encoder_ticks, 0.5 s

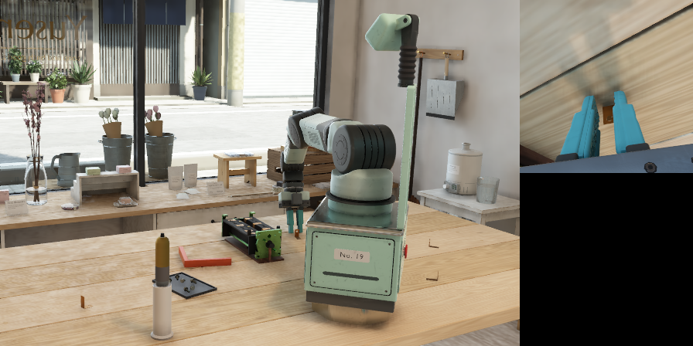R joints 57 84 -19 42 19 76 173, 255 -549 20, -16 30 -94, -90 -44 1, 19. Camera -153 1513 623, 25 -95 -20, -97 -26 3
2701,3008,1834,2524,2269,2914,4016,19

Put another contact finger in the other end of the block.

2702,3010,1834,2524,2271,2912,4019,16
